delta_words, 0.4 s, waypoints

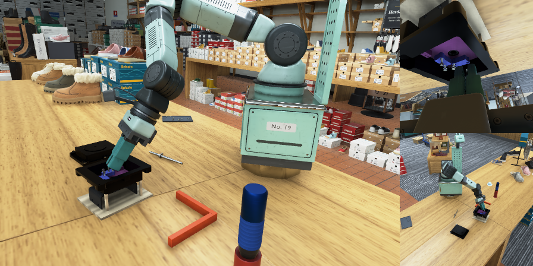R -188 283 594, -49 84 -26, 46 0 -89, 6. Camera 389, 1 32 95, 100 -4 0

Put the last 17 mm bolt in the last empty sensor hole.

R down 5 tipaway 0 close 1
